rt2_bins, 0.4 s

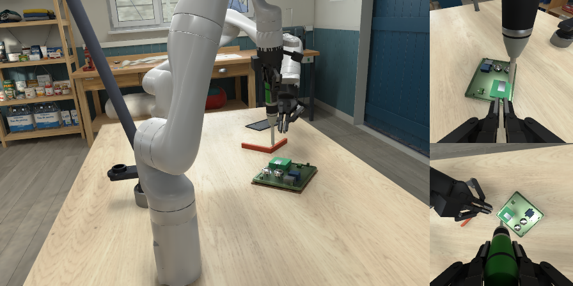R 390 70 1028, 7 16 -98, 1 -99 -16, 37. L 453 147 894, -34 -60 -72, -87 49 0, 6. Camera 70 -945 1265, 12 93 -34, 99 -16 -7

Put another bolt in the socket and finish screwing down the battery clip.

0 131 124 98 103 139 127 170 134 71 97 130 128 102 231
